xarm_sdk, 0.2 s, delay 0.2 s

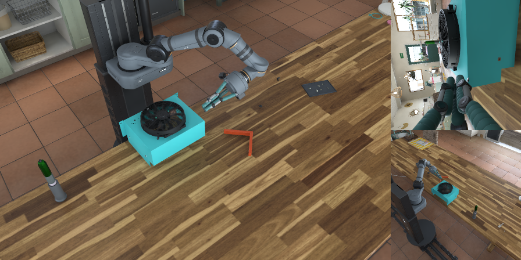R 541 79 174, -5 -95 -30, -63 26 -73, 5. Base. Camera 1433 -597 1205, -57 39 -72, 60 80 -4
arm.set_servo_cartesian([541.5, 78.8, 173.7, -112.0, -37.9, -169.3])
arm.set_gripper_position(32)
base.move(0.0, 0.0, 0.0)

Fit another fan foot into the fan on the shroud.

arm.set_servo_cartesian([554.3, 41.3, 186.7, -98.8, -58.4, -173.0])
arm.set_gripper_position(15)
